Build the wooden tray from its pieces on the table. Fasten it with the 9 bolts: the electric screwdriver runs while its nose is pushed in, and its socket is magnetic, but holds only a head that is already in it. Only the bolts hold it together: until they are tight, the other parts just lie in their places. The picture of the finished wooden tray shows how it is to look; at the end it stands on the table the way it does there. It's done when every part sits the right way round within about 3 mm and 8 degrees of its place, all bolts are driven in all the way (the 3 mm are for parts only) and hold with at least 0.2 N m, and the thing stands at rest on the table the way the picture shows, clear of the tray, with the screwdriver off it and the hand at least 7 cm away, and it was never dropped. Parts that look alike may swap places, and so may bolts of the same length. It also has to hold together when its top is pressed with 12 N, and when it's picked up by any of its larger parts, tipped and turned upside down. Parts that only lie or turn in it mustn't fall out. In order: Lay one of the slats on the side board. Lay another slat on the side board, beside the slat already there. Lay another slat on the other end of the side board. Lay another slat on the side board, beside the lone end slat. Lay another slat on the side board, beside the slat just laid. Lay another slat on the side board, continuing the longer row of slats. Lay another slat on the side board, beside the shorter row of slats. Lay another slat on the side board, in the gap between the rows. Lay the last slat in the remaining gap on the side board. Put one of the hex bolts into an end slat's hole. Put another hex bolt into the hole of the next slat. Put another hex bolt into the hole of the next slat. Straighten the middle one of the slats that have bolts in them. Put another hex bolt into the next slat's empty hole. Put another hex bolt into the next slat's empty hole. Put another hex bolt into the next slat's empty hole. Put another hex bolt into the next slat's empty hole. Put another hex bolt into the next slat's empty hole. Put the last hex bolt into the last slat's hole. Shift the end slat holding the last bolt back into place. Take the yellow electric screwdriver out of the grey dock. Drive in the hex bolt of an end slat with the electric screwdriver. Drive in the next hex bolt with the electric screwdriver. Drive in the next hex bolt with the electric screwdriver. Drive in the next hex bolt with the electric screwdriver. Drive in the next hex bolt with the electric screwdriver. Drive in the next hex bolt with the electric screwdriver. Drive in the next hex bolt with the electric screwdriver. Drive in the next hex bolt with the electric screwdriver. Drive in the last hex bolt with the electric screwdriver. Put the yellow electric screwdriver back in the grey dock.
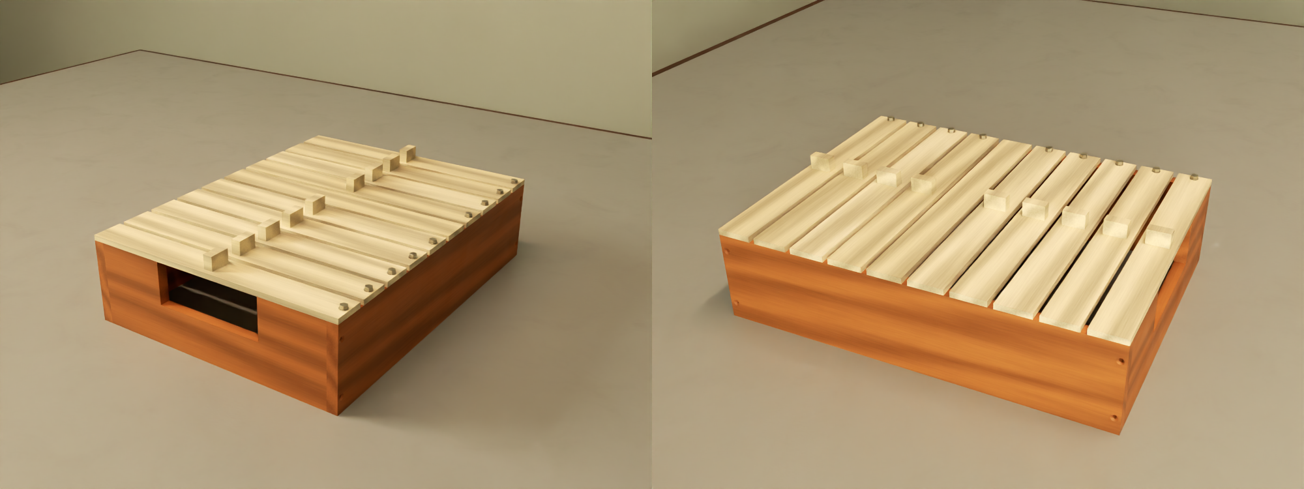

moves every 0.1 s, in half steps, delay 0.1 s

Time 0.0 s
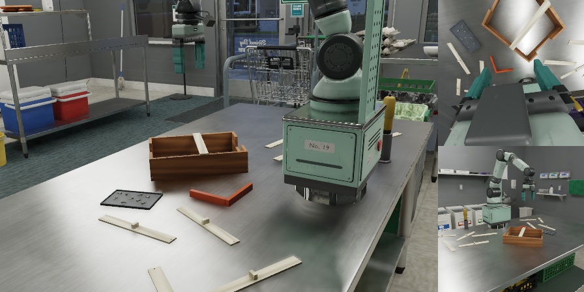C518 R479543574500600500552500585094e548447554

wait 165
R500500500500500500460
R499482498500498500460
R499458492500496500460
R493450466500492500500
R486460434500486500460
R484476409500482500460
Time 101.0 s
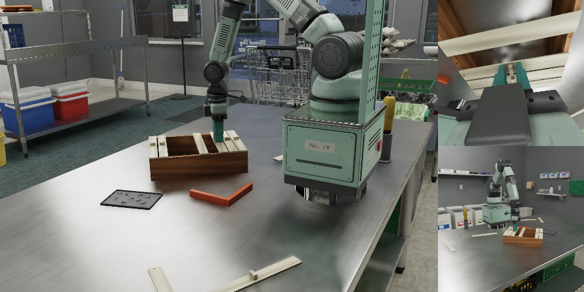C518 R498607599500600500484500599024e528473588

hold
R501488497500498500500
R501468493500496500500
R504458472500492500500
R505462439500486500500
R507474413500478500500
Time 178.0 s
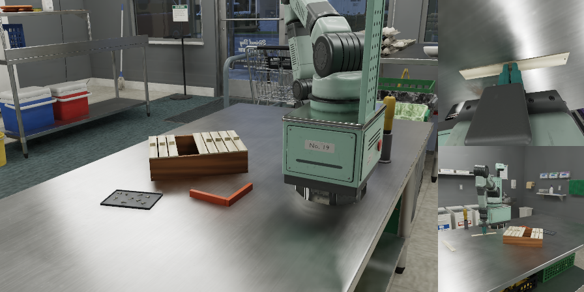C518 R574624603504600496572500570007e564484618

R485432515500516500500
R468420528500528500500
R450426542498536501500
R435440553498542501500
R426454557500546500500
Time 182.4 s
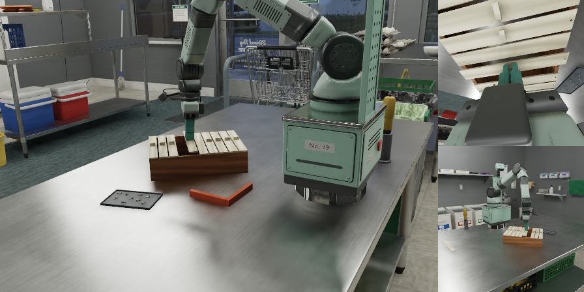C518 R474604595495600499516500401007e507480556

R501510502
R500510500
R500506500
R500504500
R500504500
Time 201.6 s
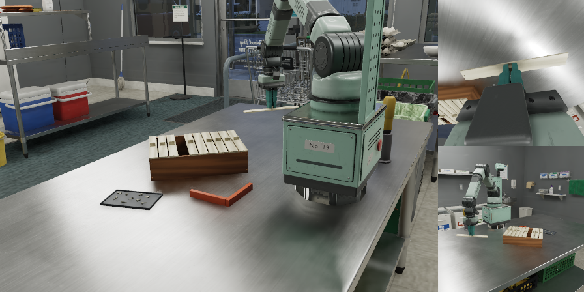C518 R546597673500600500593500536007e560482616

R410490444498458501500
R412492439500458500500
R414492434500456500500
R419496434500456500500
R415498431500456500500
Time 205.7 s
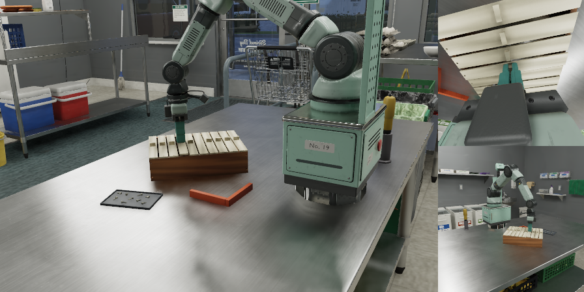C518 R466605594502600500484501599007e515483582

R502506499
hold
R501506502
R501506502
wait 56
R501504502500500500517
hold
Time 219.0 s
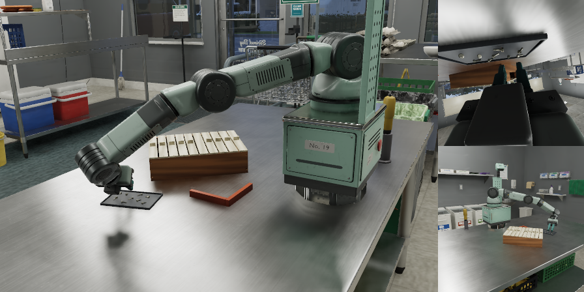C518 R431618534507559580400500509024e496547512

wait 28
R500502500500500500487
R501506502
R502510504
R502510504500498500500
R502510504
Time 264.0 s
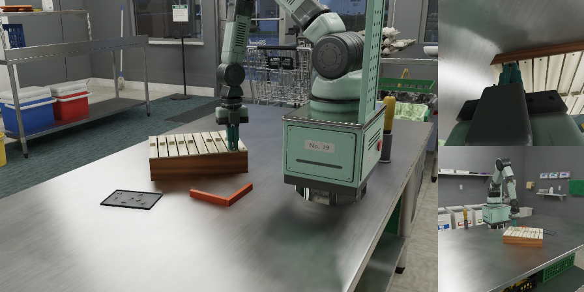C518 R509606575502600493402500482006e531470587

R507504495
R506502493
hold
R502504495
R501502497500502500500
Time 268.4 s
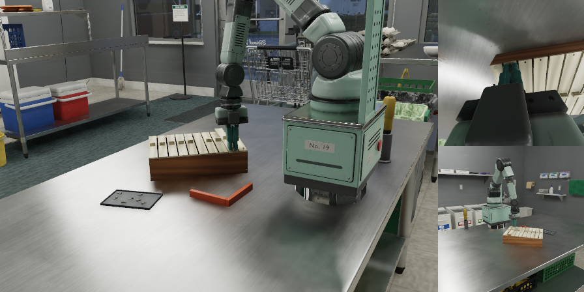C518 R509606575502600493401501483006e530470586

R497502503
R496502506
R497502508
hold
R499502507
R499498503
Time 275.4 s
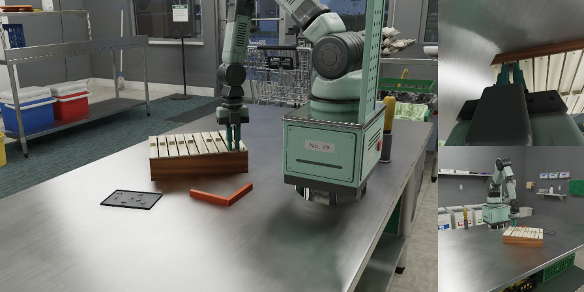C518 R510606575501600493401500483013e532469587

R487448495507496501500
R463446483514490503500
R438456470519484503500
R420474459524482505500
R412488454527480508500
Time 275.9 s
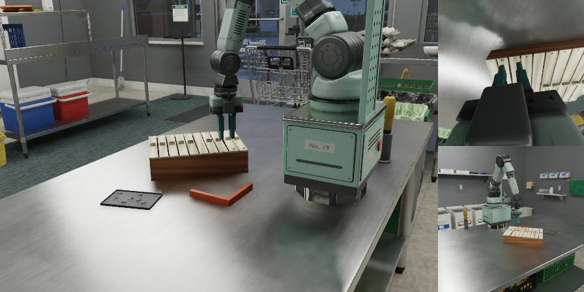C518 R500595571499600504403500475024e531461573

R407496452531478511500
R409498458531478513500
R408498456532476515500
R408500456532474515500
R411500459533474517500e466530412
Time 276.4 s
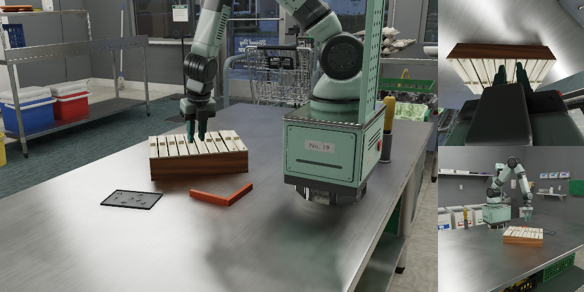C518 R476594560485594530411500455024e518465545

R411500459532474519500
R411504457531474522500
R410508455529474523500
R408510451528474525500
R409512453528474525500
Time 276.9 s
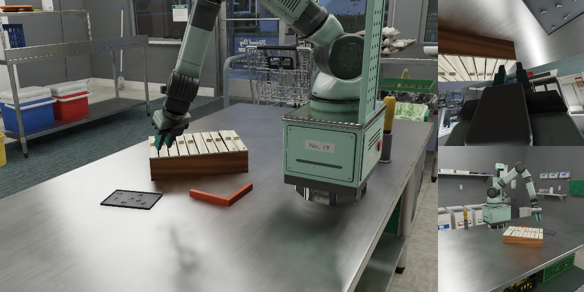C518 R452595548460579547424500436024e510476525

R410520455525476524500
R417534461521478524500
R424554469518478523500
R441568477517482519500
R463574485513486516500
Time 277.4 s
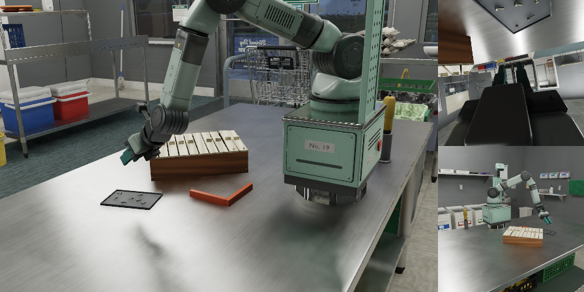C518 R432602538437559551437500422024e503493515

R482570492510488513500
R493562499
R500544500
R501522502
hold
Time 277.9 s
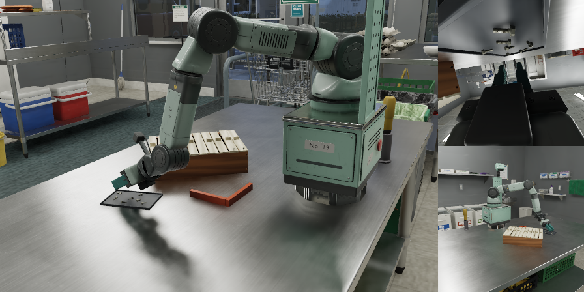C518 R427618535428550549444501417024e497513510

hold
hold
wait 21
R500502500501500502488
R498504501
R497508503
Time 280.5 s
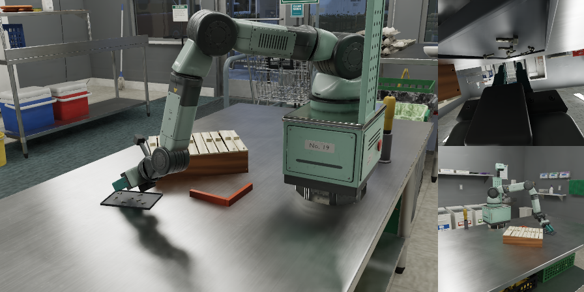C518 R426619536428549549444500417024e497513511

R495510504
R495510504
R496510502
R497510503
R497510503
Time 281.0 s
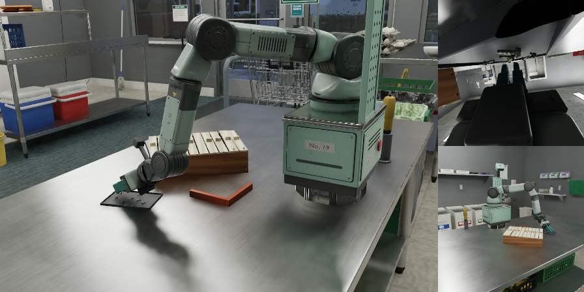C518 R425621536428549549444500417012e496516511

R497508503
R496506502
R496506502
R498508501
R502500499
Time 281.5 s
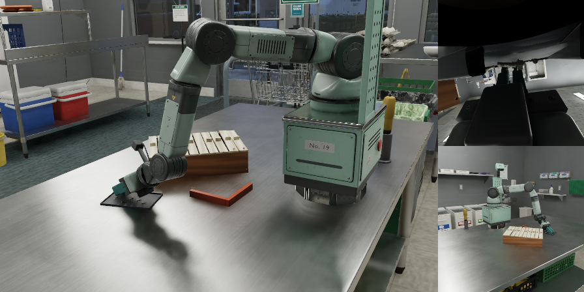C518 R424623537428549549444500417012e496518511

hold
hold
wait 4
R502502499
R502502499500500500488
hold
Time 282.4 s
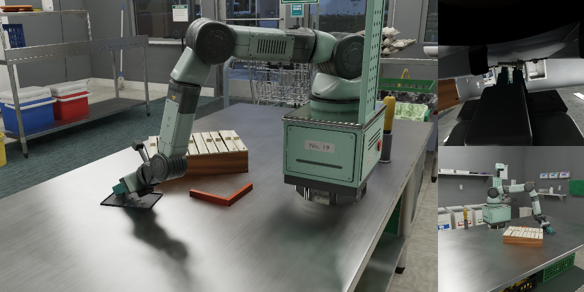C518 R425623537428549549444500417012e496517511

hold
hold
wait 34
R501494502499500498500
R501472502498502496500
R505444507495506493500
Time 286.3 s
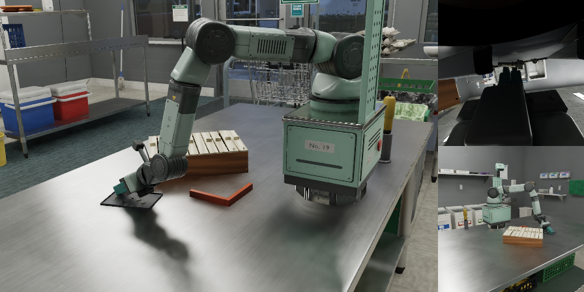C518 R425622537428550549444500417006e496515511

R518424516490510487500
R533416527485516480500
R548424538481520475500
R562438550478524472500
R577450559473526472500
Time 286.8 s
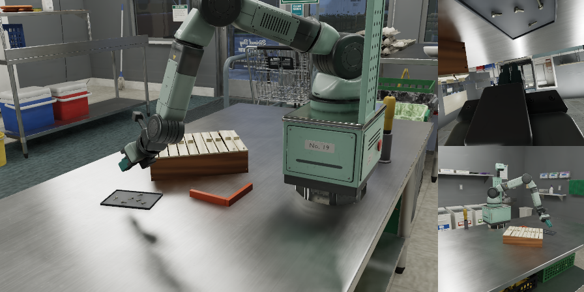C518 R431605542441563550435500424007e501494518

R583464559471528471500
R585474560468530470500
R585484558467528473500
R588488555463528474500
R592492549461528475500
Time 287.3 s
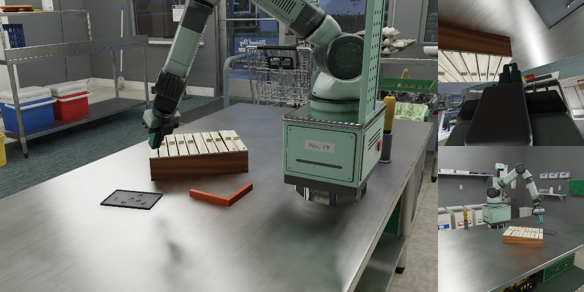C518 R452595557471586541419500442006e510474538

R592496544462530477500
R594500539462528481500
R600500537460528482500
R599500530463526485500
R600500528464524487500
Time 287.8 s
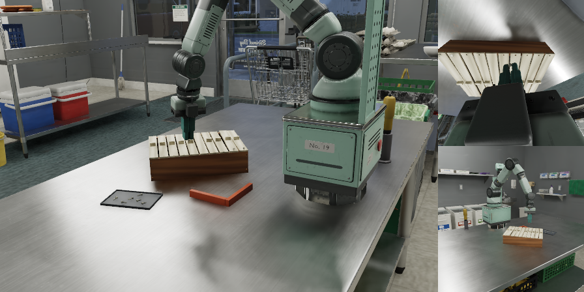C518 R477594568495599513407500464006e522466568

R601508523468522490500
R588522518473518492500
R566534512480514493500
R536542509488508496500
R515542505
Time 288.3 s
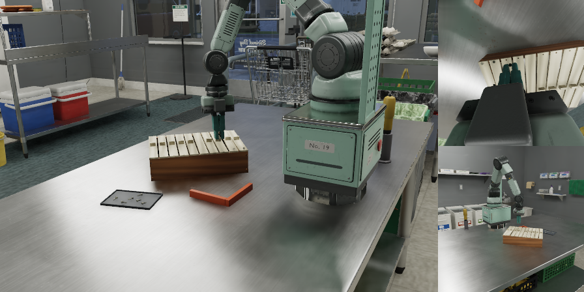C518 R500598573503599487402501481006e536468590

R503524501498500501500
hold
hold
R500500500
hold
hold
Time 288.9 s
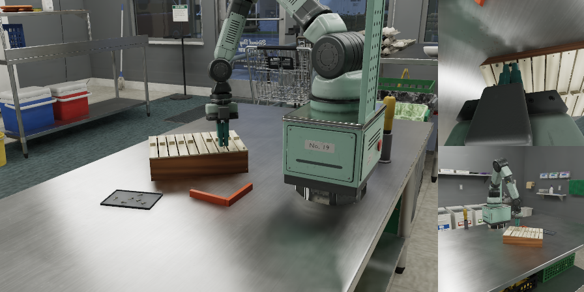C518 R502603574503599484402500483006e534472593

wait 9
R499502503
R500506504
R500506504
hold
R500502500
hold
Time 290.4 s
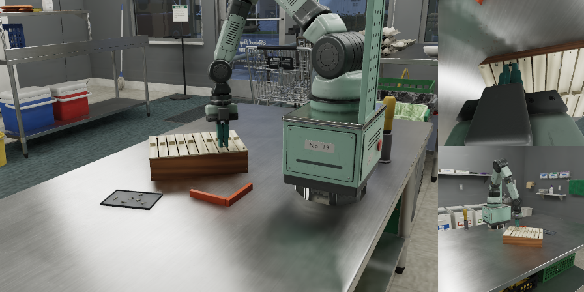C518 R502604574503599484402500483006e534473594

hold
R502502499
hold
R499502498
R497502499
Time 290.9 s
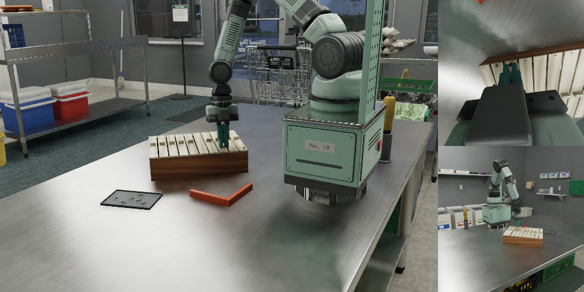C518 R502605574503599485402500483006e534473594

R496502500
R497502499
R502502499
R504502500
R504502500
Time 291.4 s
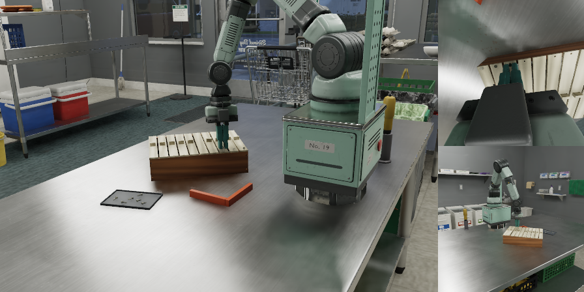C518 R502605574503599484402500483006e533473594

R502502499
R499502498
R498502496
R497502497
R499502498
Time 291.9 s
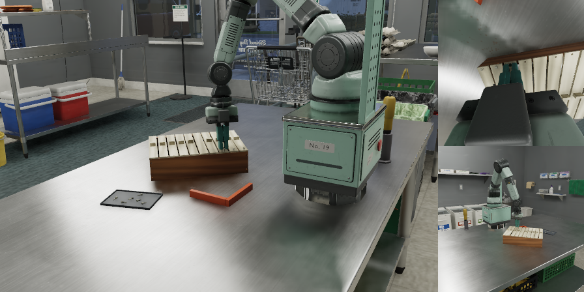C518 R502606574503599485402500483006e532473593

hold
R502502499
R500502500
hold
hold
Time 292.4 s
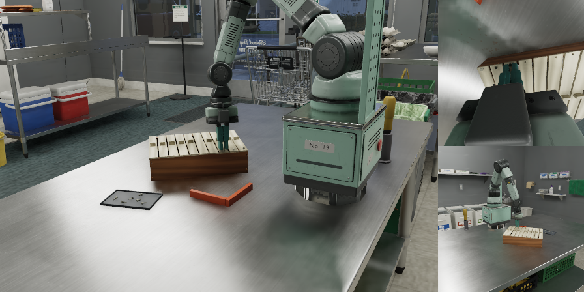C518 R502606574503599485402500483006e532474593

R501500502
hold
hold
hold
Re508506514
hold
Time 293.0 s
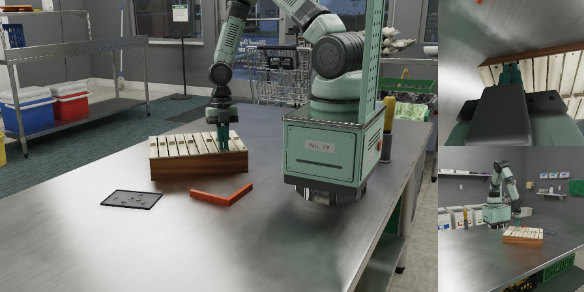C518 R502606574503599484402500483006e533474594

hold
hold
hold
hold
hold
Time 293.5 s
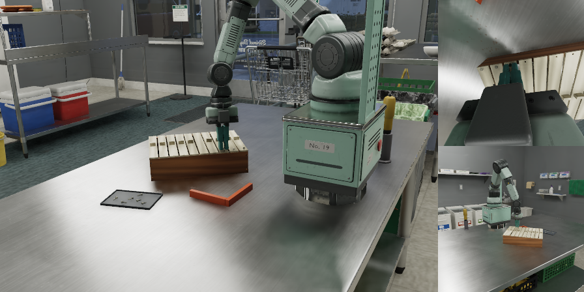C518 R502606574503599484402500483006e534475595

hold
hold
hold
hold
hold
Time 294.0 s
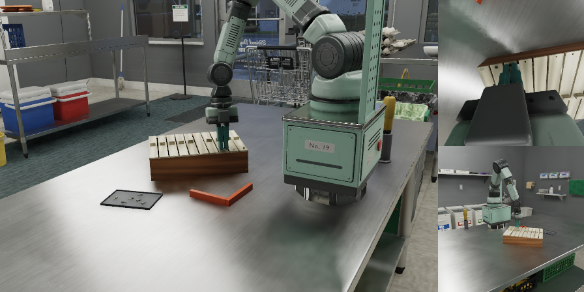C518 R502606574503599484402500483006e534474595

hold
hold
hold
hold
hold
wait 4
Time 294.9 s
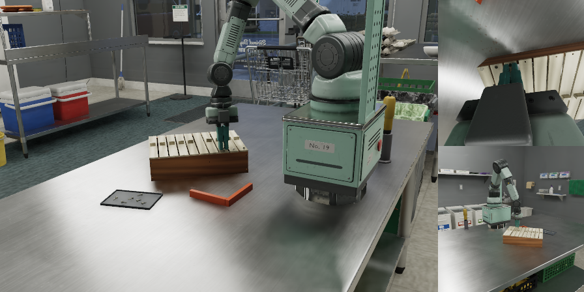C518 R502606574503599484402500483006e534474595

hold
hold
hold
hold
hold
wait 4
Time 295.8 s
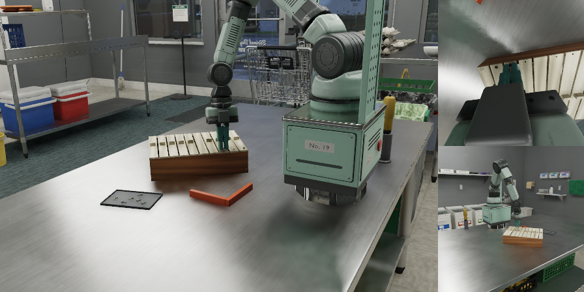C518 R502606574503599484402500483006e534474595

hold
hold
hold
hold
hold
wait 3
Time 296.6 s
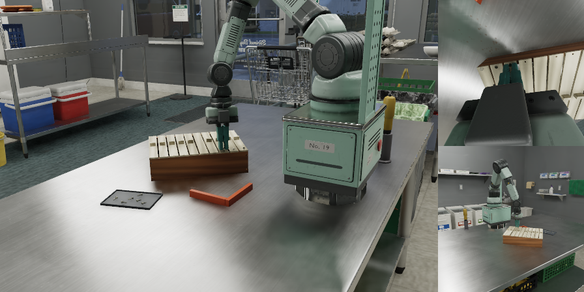C518 R502606574503599484402500483006e534474595

hold
hold
hold
hold
hold
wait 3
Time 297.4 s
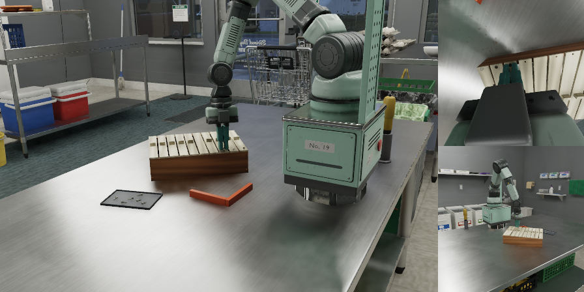C518 R502606574503599484402500483006e534474595

hold
hold
hold
hold
hold
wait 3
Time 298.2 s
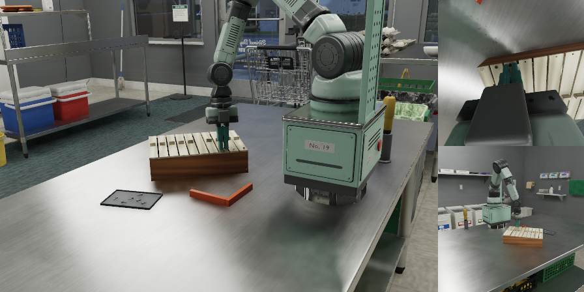C518 R502606574503599484402500483006e534474595

hold
hold
hold
hold
hold
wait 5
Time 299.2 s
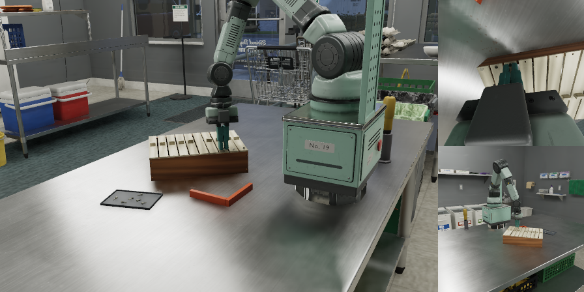C518 R502606574503599484402500483006e534474595

hold
hold
hold
hold
hold
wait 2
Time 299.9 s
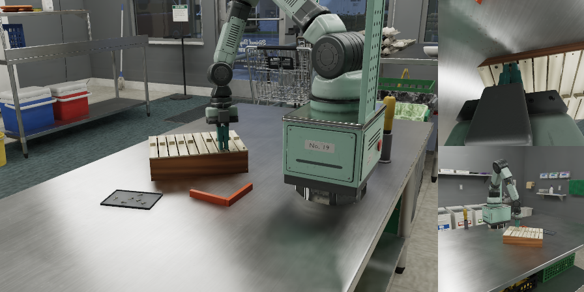C518 R502606574503599484402500483006e534474595

hold
hold
hold
hold
hold
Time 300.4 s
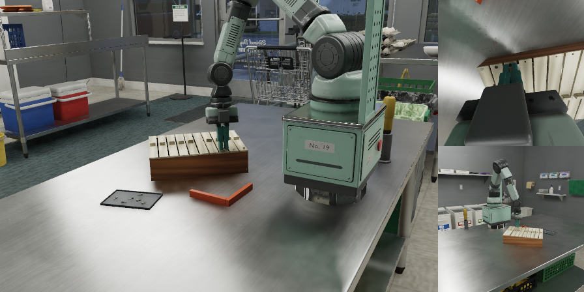C518 R502606574503599484402500483006e534474595

hold
hold
hold
hold
hold
hold
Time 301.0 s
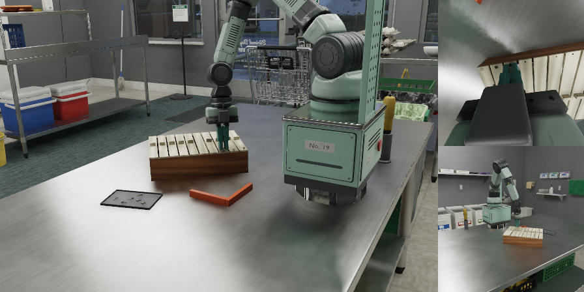C518 R502606574503599484402500483006e534474595

hold
hold
hold
hold
hold
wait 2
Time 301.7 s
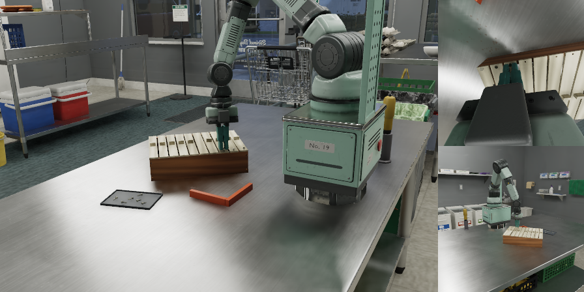C518 R502606574503599484402500483006e534474595

hold
hold
hold
hold
hold
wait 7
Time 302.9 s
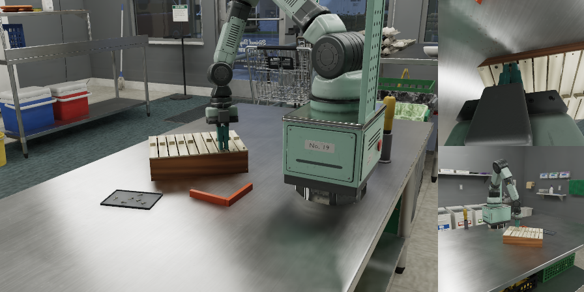C518 R502606574503599484402500483006e534474595

hold
hold
hold
hold
hold
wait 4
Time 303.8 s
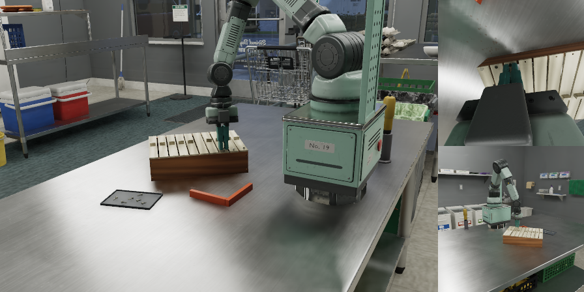C518 R502606574503599484402500483006e534474595

hold
hold
hold
hold
hold
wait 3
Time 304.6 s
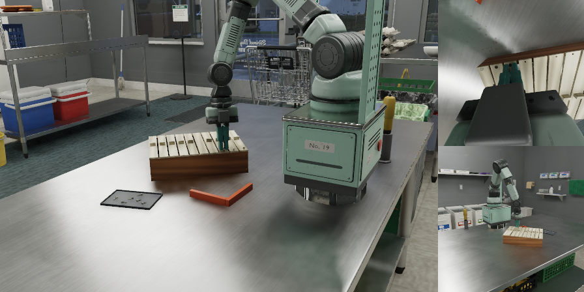C518 R502606574503599484402500483006e534474595

hold
hold
hold
hold
hold
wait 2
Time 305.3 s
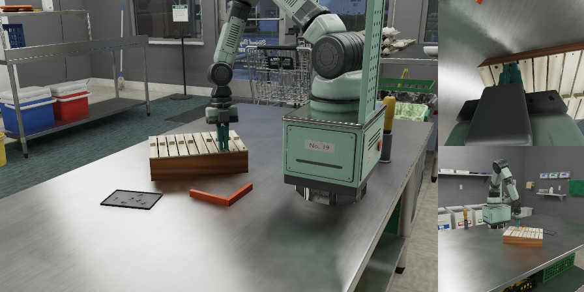C518 R502606574503599484402500483006e534474595

hold
hold
hold
hold
hold
hold
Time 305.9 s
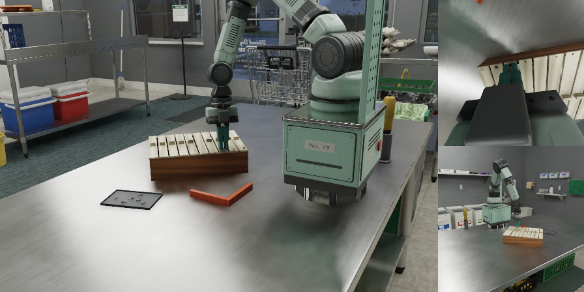C518 R502606574503599484402500483006e534474595

hold
hold
hold
hold
hold
R500500500500500500514
